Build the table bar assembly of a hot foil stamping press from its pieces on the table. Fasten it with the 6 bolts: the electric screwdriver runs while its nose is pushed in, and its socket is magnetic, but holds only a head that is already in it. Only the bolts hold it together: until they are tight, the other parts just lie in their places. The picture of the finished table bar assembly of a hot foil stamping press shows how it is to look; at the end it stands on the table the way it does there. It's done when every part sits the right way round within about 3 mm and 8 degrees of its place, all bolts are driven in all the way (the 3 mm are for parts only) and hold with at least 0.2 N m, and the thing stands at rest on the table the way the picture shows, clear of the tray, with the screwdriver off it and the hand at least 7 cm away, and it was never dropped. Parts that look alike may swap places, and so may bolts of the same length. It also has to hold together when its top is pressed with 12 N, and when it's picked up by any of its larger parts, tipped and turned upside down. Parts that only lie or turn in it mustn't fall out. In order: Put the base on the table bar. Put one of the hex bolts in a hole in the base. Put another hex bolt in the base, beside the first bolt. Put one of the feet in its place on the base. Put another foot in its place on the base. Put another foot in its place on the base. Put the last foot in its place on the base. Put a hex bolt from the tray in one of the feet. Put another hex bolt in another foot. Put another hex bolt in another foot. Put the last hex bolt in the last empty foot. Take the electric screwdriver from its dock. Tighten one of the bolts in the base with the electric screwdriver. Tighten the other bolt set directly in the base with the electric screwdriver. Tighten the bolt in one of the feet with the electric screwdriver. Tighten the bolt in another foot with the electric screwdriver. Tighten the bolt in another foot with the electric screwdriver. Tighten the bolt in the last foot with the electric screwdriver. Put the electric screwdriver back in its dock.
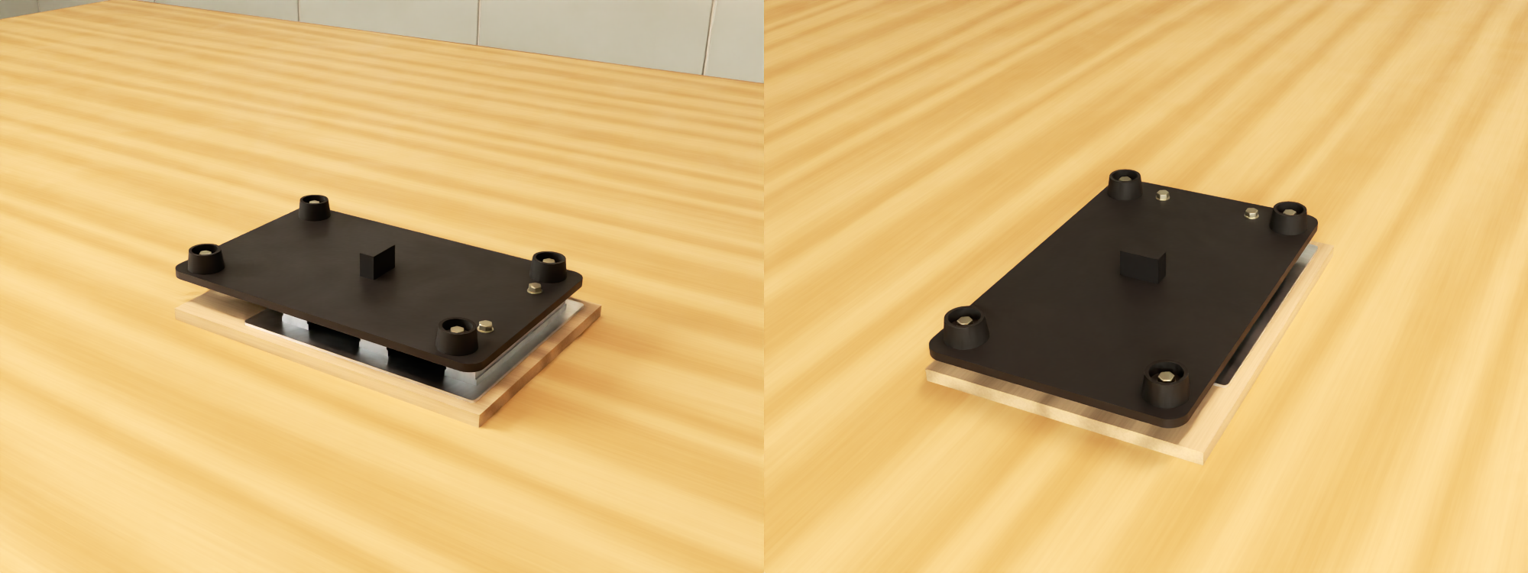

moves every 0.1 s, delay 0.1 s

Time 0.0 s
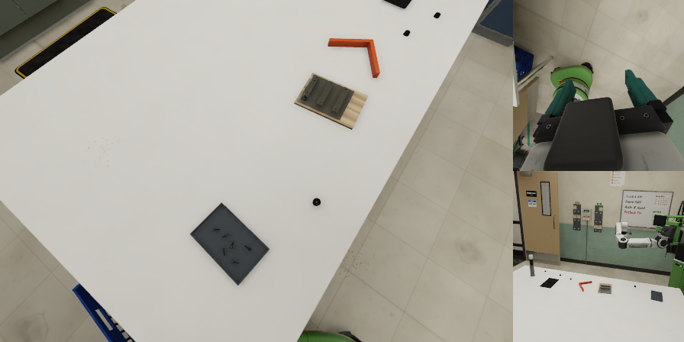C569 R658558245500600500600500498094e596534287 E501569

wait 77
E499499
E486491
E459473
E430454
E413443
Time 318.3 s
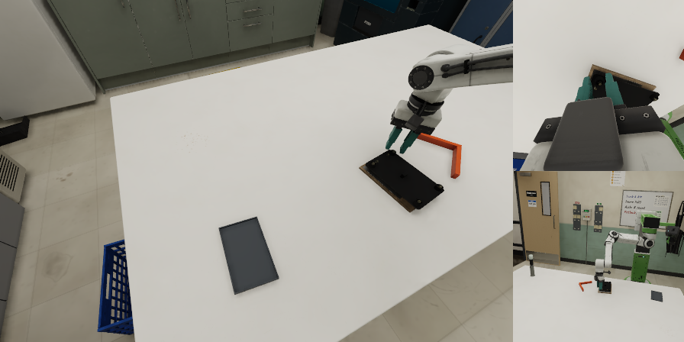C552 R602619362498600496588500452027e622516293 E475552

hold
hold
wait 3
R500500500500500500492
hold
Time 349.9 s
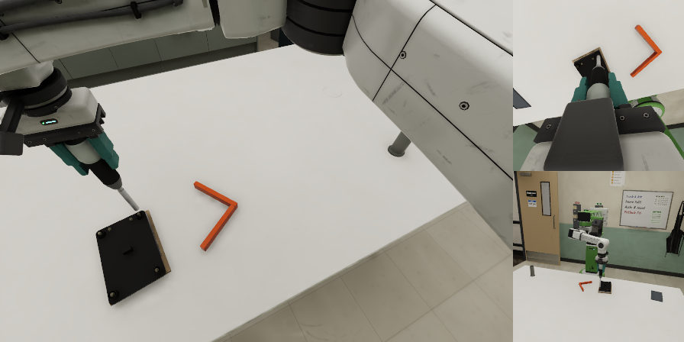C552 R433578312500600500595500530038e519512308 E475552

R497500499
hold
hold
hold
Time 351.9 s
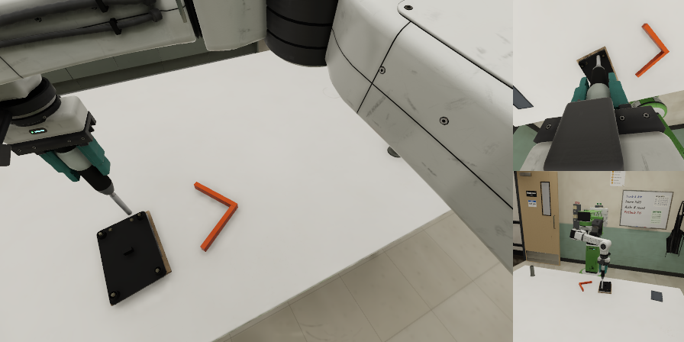C552 R430580310500600500595500530038e516513307 E475552

R499503497
R500502497
R501502496
R501502497
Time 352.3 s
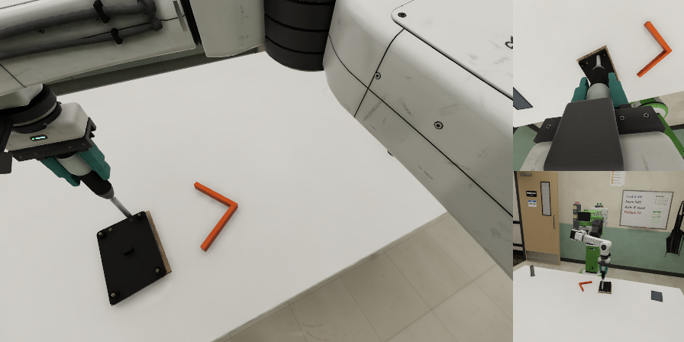C552 R430582309500600500595500530038e516514307 E475552

R501502498
hold
R501500500
R500500501
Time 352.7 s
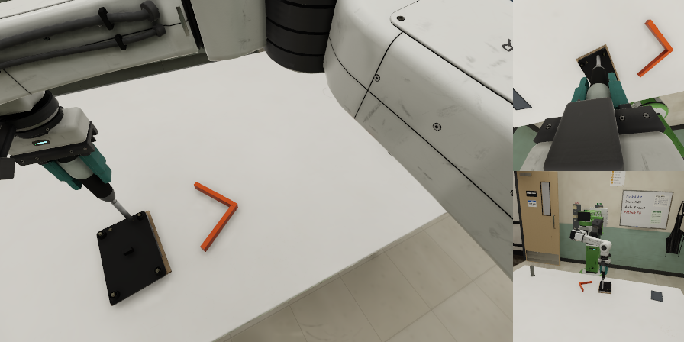C552 R430583308500600500595500530038e516515307 E475552

R500501500
R500501500
hold
R501502501
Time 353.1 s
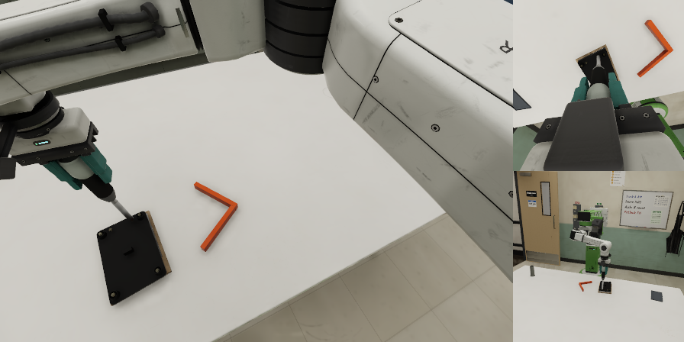C552 R430583308500600500595500530038e516515307 E475552

R500503501
R500503501
R500504501
R500504500
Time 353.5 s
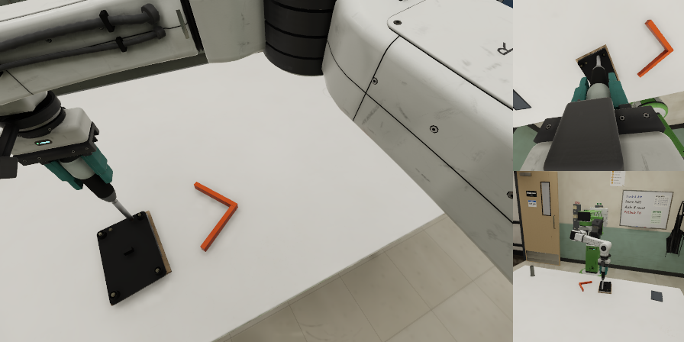C552 R430584309500600499595500530038e516515307 E475552

R500504499
R500505499
R500506500
hold
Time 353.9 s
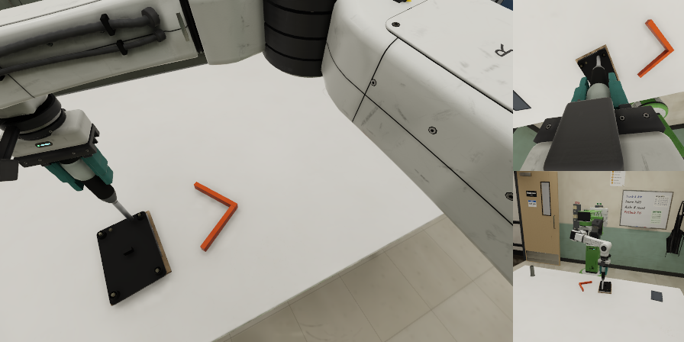C552 R430584308500600500595500530038e516516307 E475552

hold
hold
hold
hold
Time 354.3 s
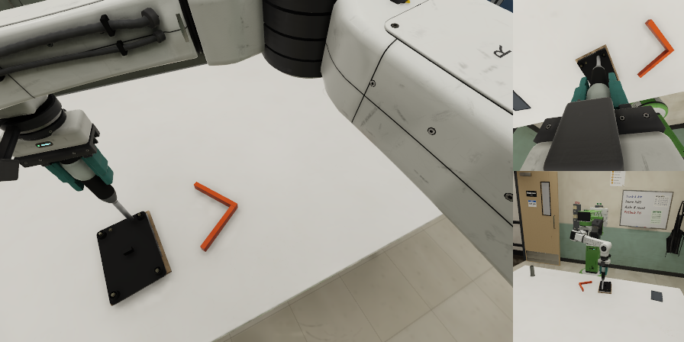C552 R430584309500600500595500530038e516516307 E475552

hold
R500506500
hold
hold
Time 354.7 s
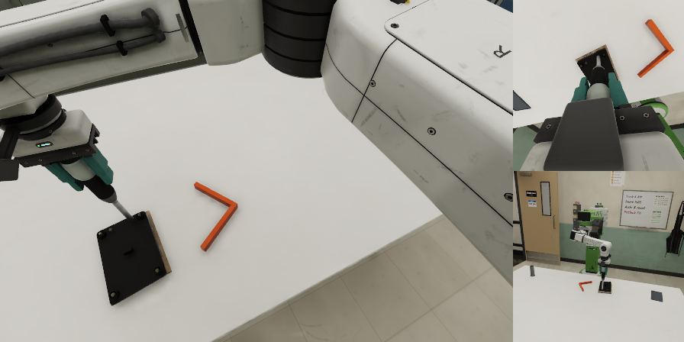C552 R430584309500600500595500530038e515516307 E475552

hold
hold
R501507500
hold
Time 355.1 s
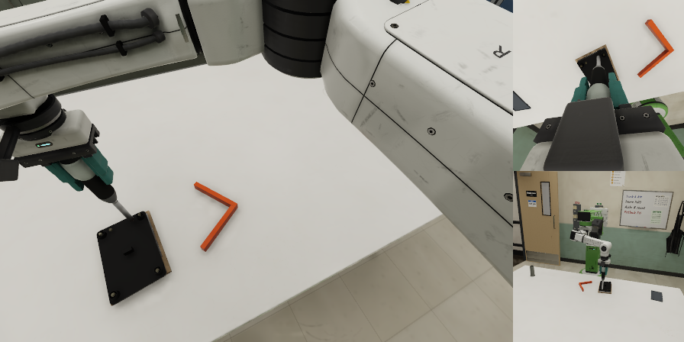C552 R430584309500600500595500530038e515516307 E475552

R500499500500500500500
hold
hold
hold
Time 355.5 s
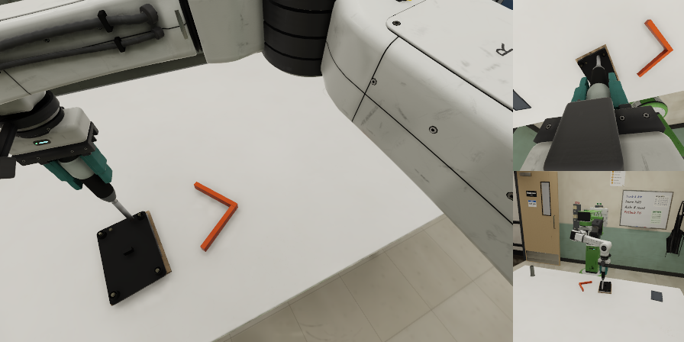C552 R430583309500600500595500530038e516515307 E475552

hold
hold
hold
R501501500
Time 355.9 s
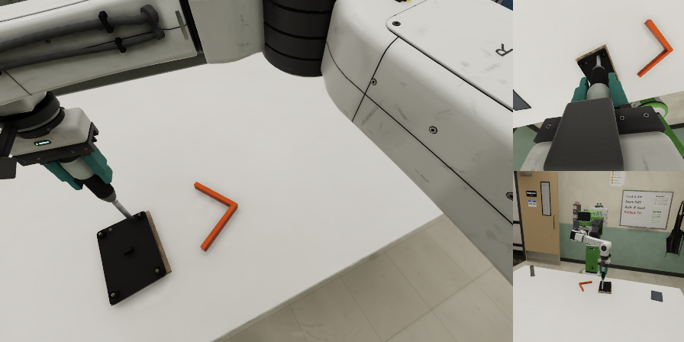C552 R430583309500600500595500530038e516516307 E475552

R501494500501500501500
R501487501
R499489504
R498496507
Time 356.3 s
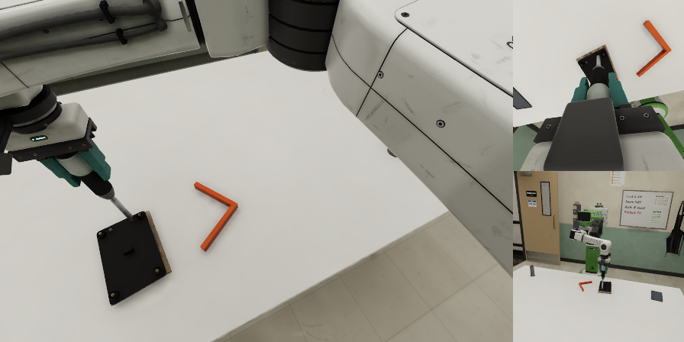C552 R430580309499600501595500530038e517514307 E475552

R499500506
hold
R500499500
hold
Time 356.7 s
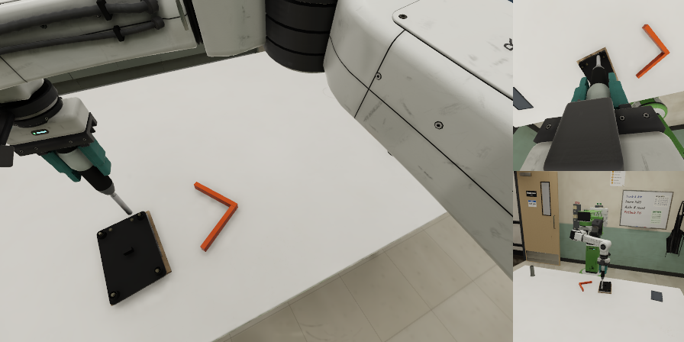C552 R430581311499600500595500530038e516515307 E475552

hold
hold
hold
hold
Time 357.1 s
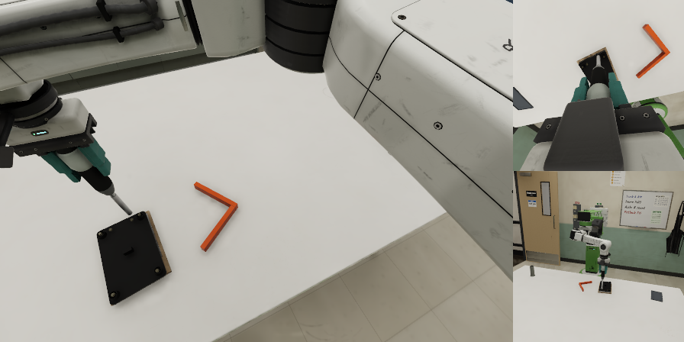C552 R430581311499600501595500530038e516515307 E475552

hold
R501499499
R501500497
R501501496
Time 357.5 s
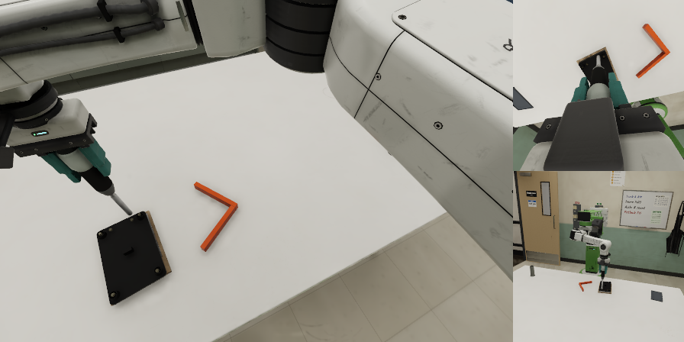C552 R430581310499600501595500530038e516515307 E475552

R501502495
R501503495
R501503496
R501502498
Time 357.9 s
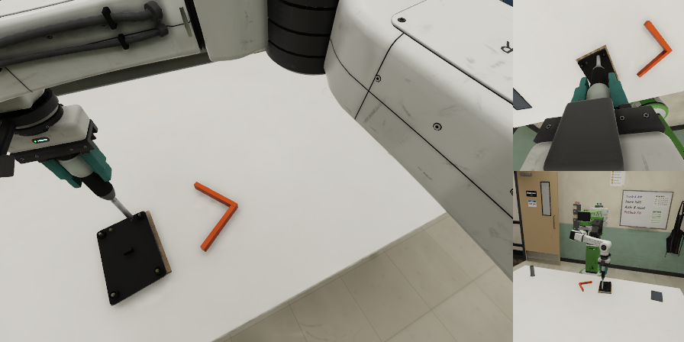C552 R430582309499600501595500530038e516515307 E475552

R500501500
R500501500
R500501500
hold
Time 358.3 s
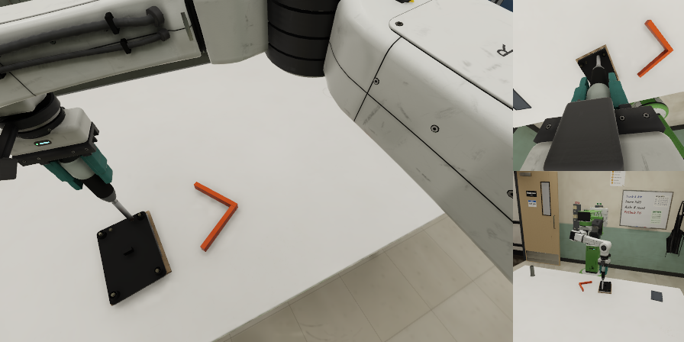C552 R430583308499600500595500530038e516516307 E475552

R500502501
R500503501
hold
R499503500
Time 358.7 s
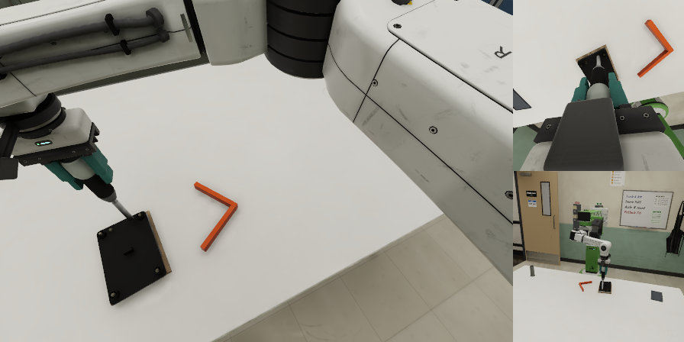C552 R430583309500600500595500530038e516516307 E475552

R499504500
hold
R500504500
R500505500
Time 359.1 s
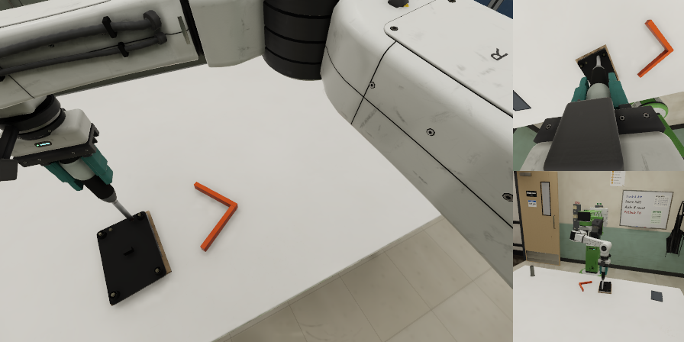C552 R430584309500600500595500530038e516517307 E475552

R501506500
R501506500
hold
R500507501
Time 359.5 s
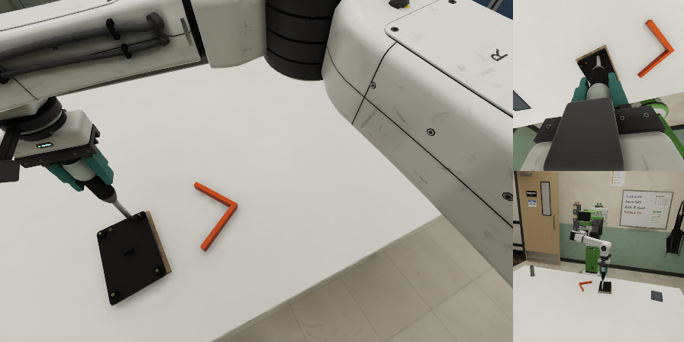C552 R430584308500600500595500530038e516517307 E475552

hold
R500499500
hold
hold
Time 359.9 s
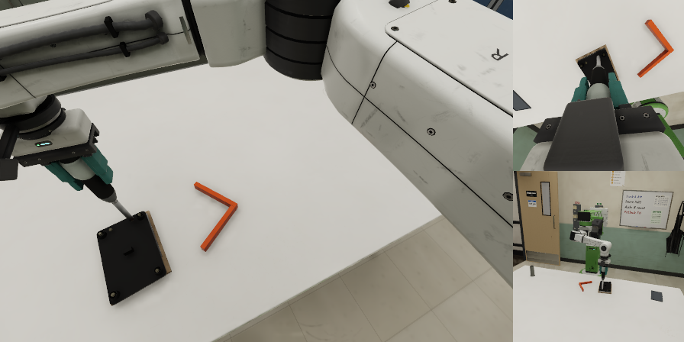C552 R430583308500600500595500530038e516517307 E475552

hold
hold
hold
hold
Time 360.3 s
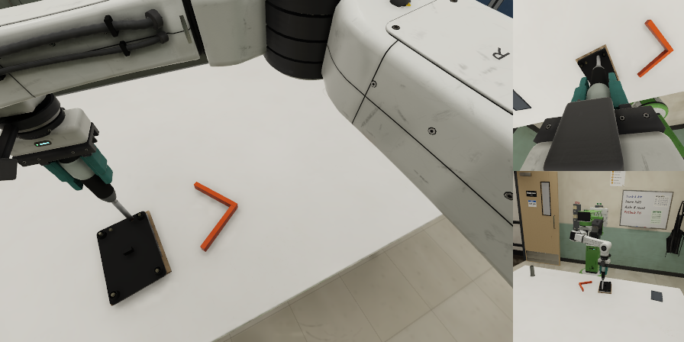C552 R430583308500600500595500530038e516516307 E475552

R500498501
R500490501
R500487503
R499491505
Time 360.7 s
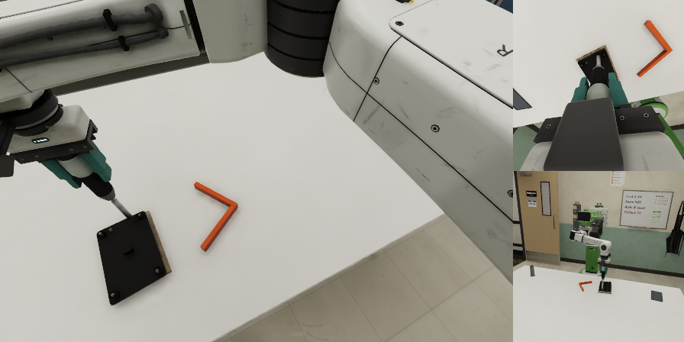C552 R430581309499600500595500530038e516516307 E475552

R498499507
hold
hold
hold
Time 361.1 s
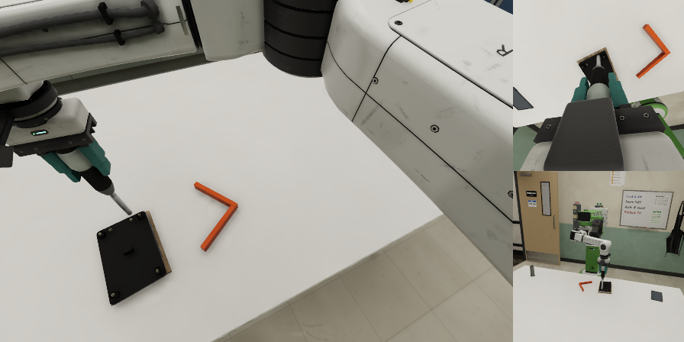C552 R430581311500600500595500530038e516516307 E475552

hold
hold
hold
hold
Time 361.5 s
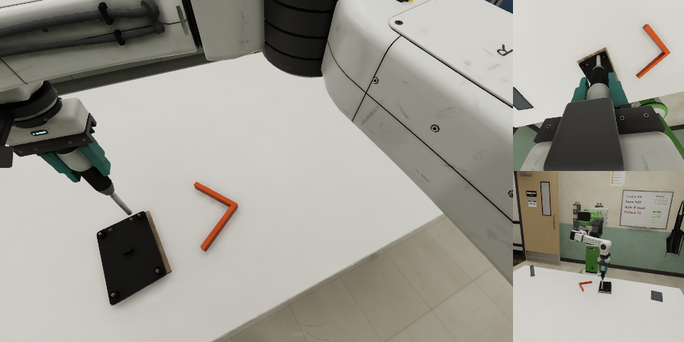C552 R430581311499600501595500530038e516516307 E475552

hold
hold
R501500498
R501501496
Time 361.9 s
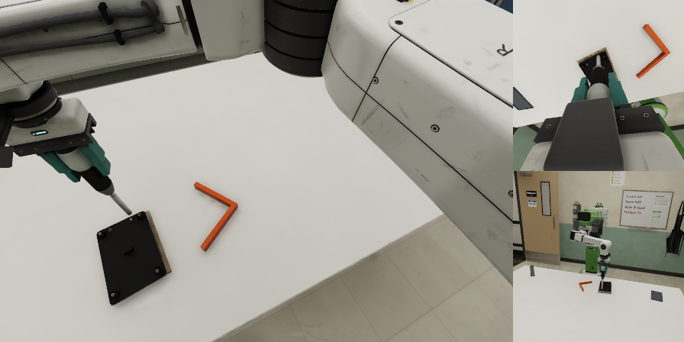C552 R430581311499600501595500530038e516516307 E475552

R501502495
R502502495
R502502496
R500502498
